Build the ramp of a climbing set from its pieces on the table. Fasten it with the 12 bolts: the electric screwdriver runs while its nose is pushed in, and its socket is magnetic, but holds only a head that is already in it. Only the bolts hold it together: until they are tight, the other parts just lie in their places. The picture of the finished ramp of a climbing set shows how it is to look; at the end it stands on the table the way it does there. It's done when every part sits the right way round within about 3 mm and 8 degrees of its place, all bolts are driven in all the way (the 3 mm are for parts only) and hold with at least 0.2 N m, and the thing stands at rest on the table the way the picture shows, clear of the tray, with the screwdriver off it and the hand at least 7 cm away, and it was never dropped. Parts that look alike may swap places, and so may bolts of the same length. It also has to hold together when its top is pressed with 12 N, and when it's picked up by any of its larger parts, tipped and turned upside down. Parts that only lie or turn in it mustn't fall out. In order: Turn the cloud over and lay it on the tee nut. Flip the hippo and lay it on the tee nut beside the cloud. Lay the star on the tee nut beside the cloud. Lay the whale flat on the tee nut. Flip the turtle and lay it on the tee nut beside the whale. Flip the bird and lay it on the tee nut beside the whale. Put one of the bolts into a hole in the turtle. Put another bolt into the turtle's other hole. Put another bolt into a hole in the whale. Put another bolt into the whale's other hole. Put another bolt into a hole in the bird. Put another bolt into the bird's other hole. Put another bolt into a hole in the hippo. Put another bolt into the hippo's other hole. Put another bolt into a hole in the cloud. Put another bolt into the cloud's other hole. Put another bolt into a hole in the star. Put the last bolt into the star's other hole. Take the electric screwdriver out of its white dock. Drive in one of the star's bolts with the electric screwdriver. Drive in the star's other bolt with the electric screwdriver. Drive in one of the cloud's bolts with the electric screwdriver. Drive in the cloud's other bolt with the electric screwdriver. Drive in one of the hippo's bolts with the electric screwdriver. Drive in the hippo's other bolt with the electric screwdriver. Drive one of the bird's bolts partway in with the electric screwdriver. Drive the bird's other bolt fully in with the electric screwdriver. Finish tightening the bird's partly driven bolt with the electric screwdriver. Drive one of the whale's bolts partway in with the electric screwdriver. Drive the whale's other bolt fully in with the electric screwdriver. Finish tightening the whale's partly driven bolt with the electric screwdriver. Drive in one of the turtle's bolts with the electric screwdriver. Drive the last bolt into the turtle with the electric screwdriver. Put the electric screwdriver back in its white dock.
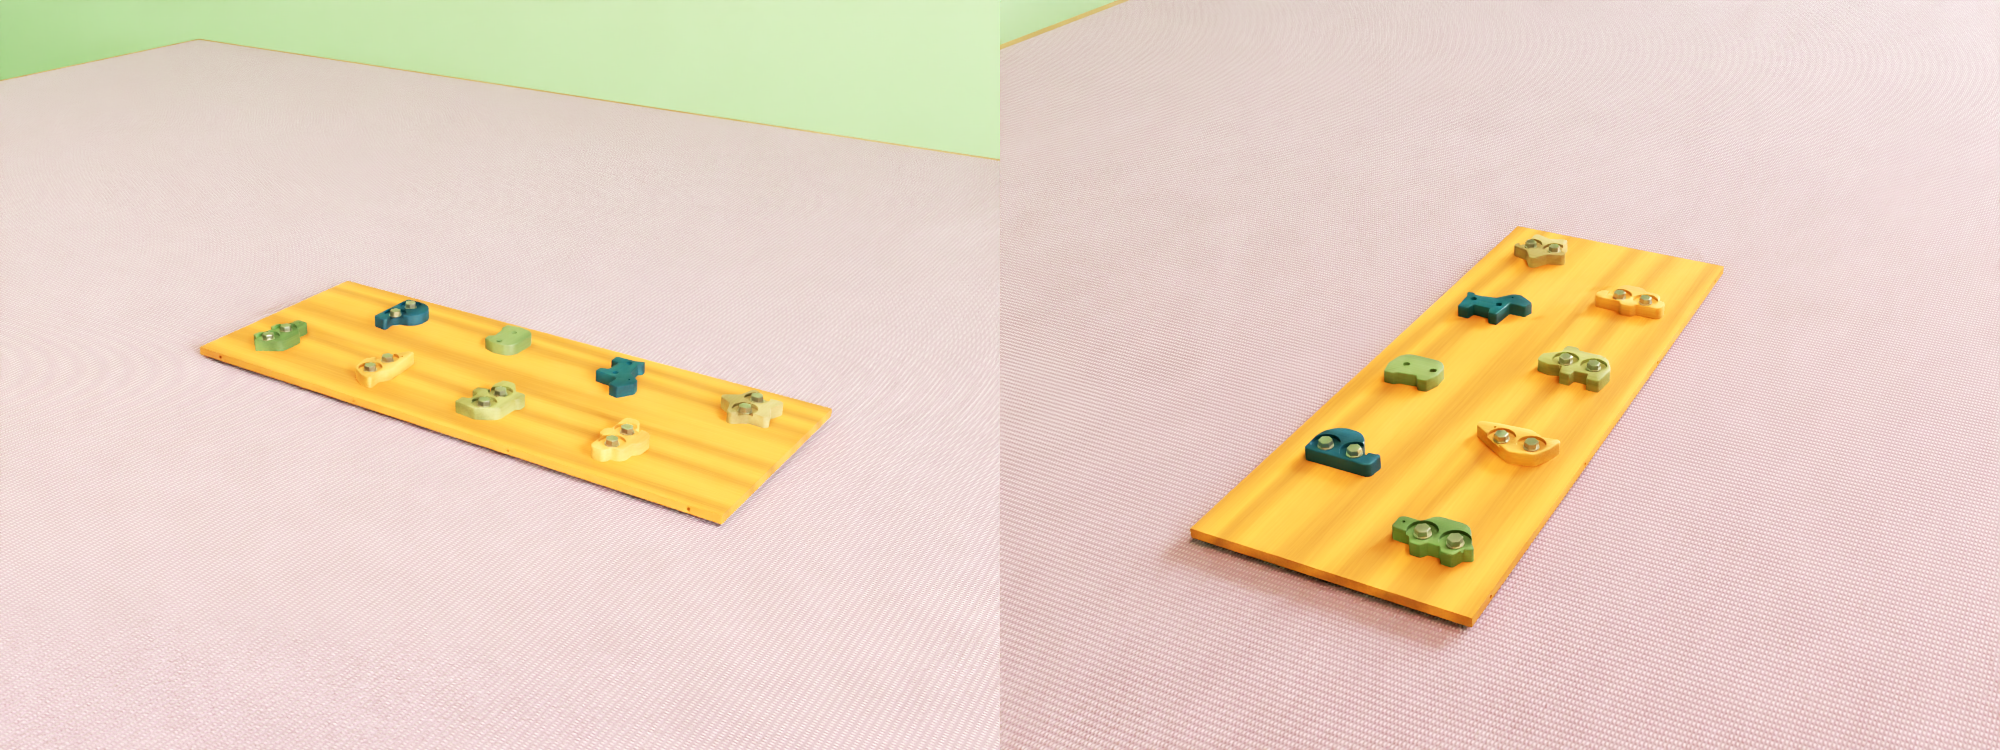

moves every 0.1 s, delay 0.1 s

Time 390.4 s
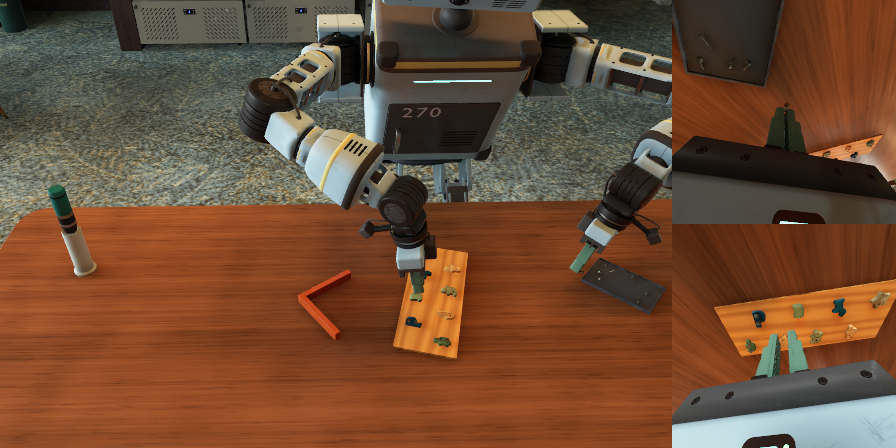C538 R538706456522598500514497599012e464629496 L622712476470595496436476427002e693637529

R505497505500498496500 L480497497490526504500e494500491
R504496506500498496500 L479497498490526504500
R504495506500498496500 L479497499490526503500
R504495505499498495500 L479497498489526504500
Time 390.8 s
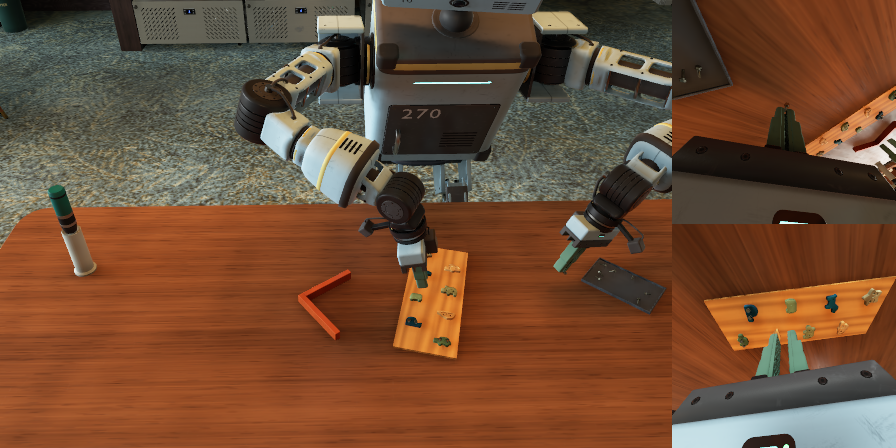C538 R540705459527596500511496599012e461630497 L614712475463593496417465457002e690638525

R504497506500498495500 L480498497489526504500
R504496506500498496500 L480497497488526504500
R504496506499499496500 L481497498488525504500
R505496506499499496500 L480497498487525504500e493502492
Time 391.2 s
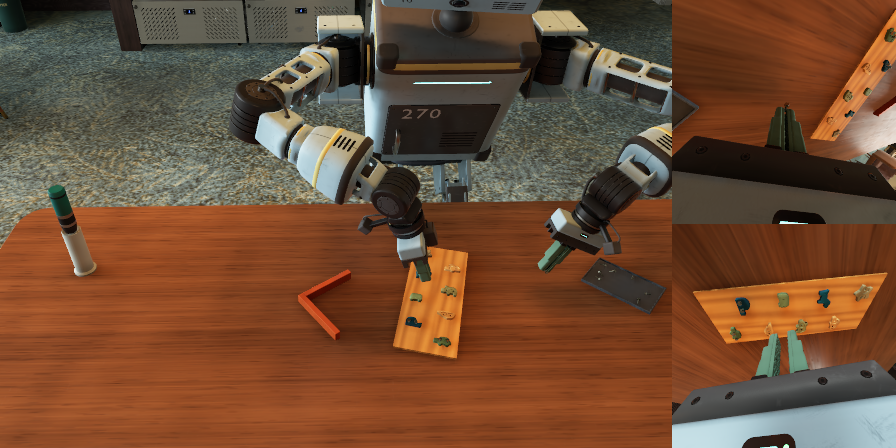C538 R542703461534594501507497600012e459631498 L604710474456590497410456504002e687640521

R505496506500498495500 L480497498487525504500
R504496506500498495500 L480497497486524504500
R504496506499498496500 L479498497486524504500
R505496505499498496500 L479497497485524504500
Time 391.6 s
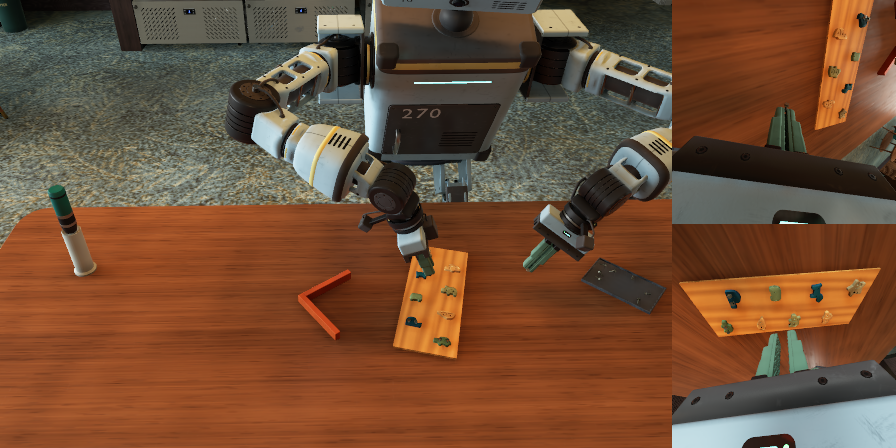C538 R544701464540592501505497600012e456632500 L595709473450586497422456545002e684642518

R505497506500498496500 L480497498485524504500
R505497506500498496500 L480497498484523504500
R504496506499498495500 L480498499484523504500
R504496506499499495500 L480497499484523505500e492504493
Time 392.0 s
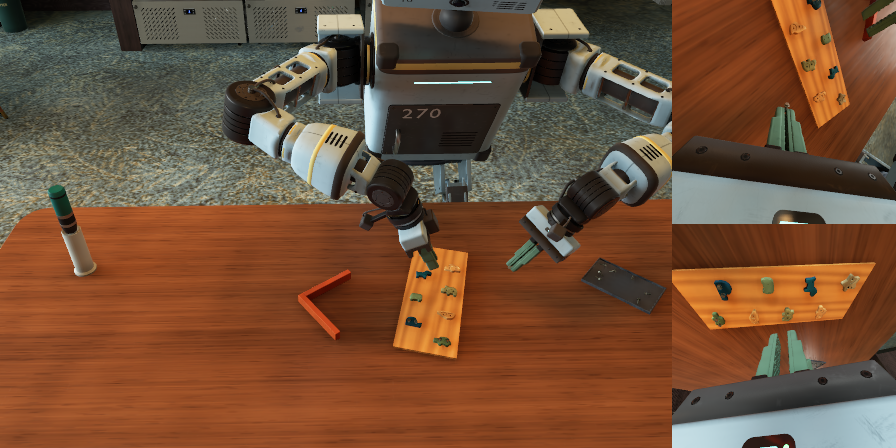C538 R546699466546589501502498600012e454633501 L586708472444582497447466578002e681645514

R505496506499499496500 L480497499484523504500
R505496506499498496500 L480497497483522504500
R506497505499498496500e498499501 L479498497484520504500
R510500504500499497500 L478499497487516503500
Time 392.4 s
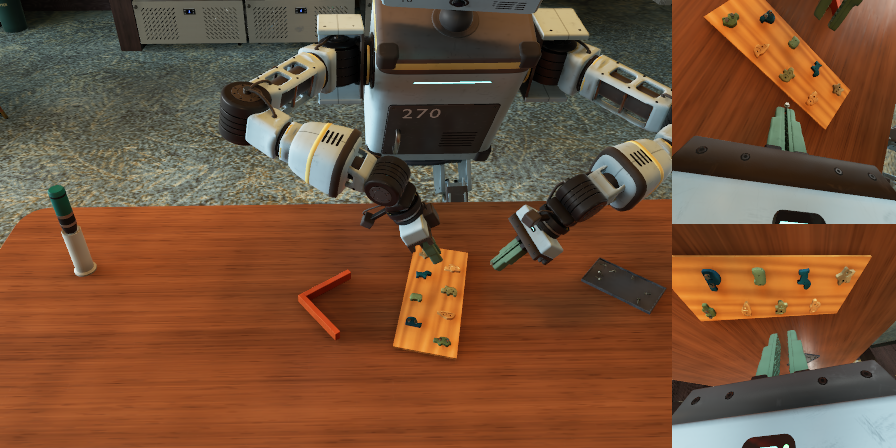C538 R548698469551586501499500600012e452634502 L578706471438578498480486597002e677648511

R515503504500499498500 L478500499491511502500
R519505502 L479499499495505502500
R519507502 L482499500498502501500
R515506501 L487500500
